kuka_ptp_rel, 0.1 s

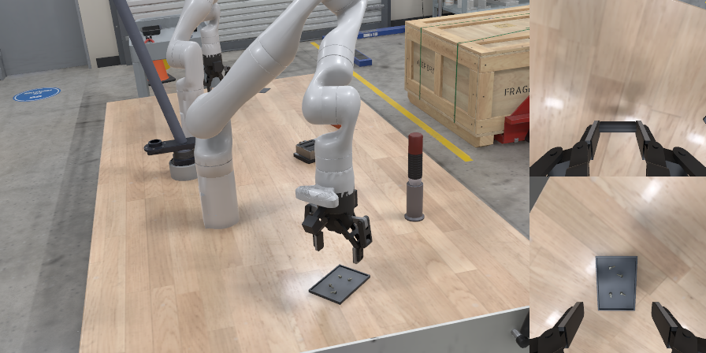R joints -20 49 68 112 -55 59 -28, 259 -694 82, 0 0 -100, -62 78 0, 85. L joints -48 40 35 115 -38 37 4, 186 719 46, 1 1 -100, 97 26 1, 48. Camera -45 -1741 753, 14 90 -41, 98 -20 -9

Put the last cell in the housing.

L: PTP_REL {A1 1.44, A2 -2.13, A3 0.46, A4 0.86, A5 2.12, A6 1.00, A7 0.64}
L: GRIP(42.4)
